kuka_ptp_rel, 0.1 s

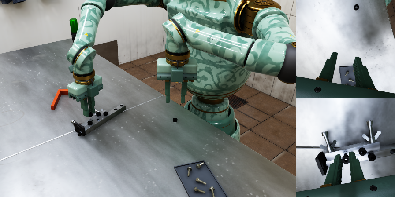R joints 111 -1 -129 59 -81 75 -76, 600 -36 57, -1 0 -100, -97 -25 1, 16. L joints 97 53 -80 124 131 -119 162, 427 211 163, 0 0 -100, -76 65 0, 34. Torso joints 237. Base. Camera 951 760 613, -52 -68 -51, -79 61 0

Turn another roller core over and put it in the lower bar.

R: PTP_REL {A1 -0.51, A2 -0.16, A3 -0.07, A4 -0.27, A5 -0.13, A6 -0.34, A7 0.17}
R: GRIP(10.5)
